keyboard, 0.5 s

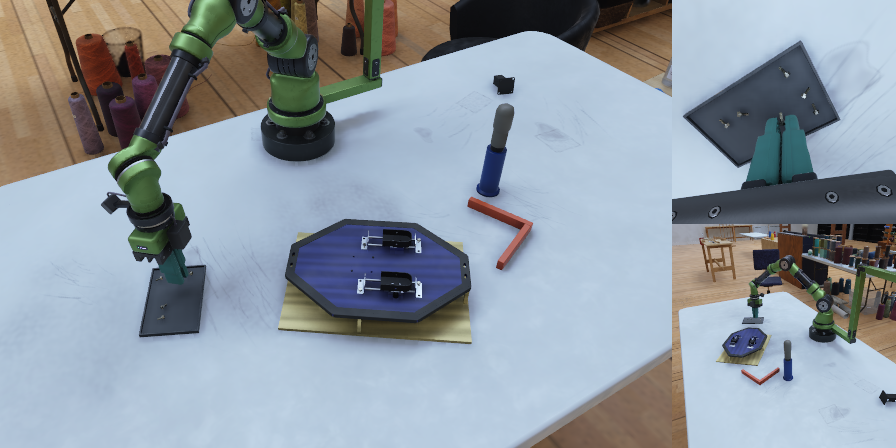R -278 725 657, 9 100 -2, 27 0 96, 6. Camera 768, -1 68 73, 100 1 0

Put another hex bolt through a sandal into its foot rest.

> d44 r10 w6 e31 x2
